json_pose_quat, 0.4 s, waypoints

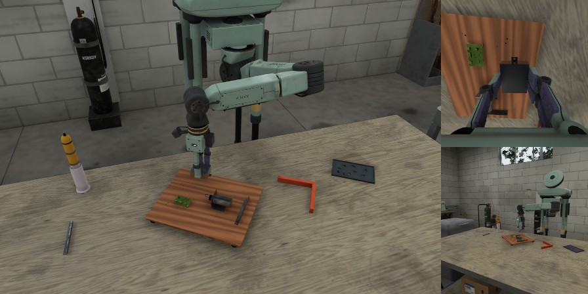R 566 -241 98, 0 1 -100, -85 53 1, 48. Base. Camera 1390 -403 779, -78 22 -58, 28 96 -1
{"arm": {"position": [0.566, -0.241, 0.098], "rotation": [0.001, -0.483, 0.876, 0.004], "gripper": 0.048}, "base": [0.000, 0.000, 0.000]}

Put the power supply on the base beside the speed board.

{"arm": {"position": [0.567, -0.274, 0.082], "rotation": [-0.001, -0.446, 0.895, -0.001], "gripper": 0.039}}
